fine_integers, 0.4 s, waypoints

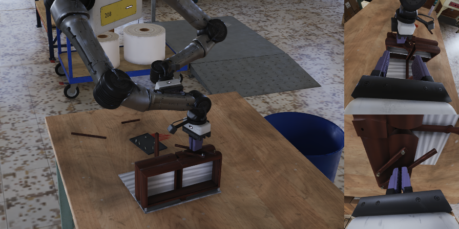R 484 -67 179, 0 1 -100, -96 29 0, 6. L 342 18 274, 80 -47 -36, -51 -86 0, 54. Base. Camera 1321 -1507 1174, -49 74 -46, 83 56 2
48367,-6673,17896,-18694,25163,34,603,34167,1790,27422,22882,-6251,15653,5428,0,0,0

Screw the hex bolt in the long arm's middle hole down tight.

48324,-6781,17797,-4811,30986,0,2,34128,1784,27398,22884,-6249,15650,5428,3,5,1
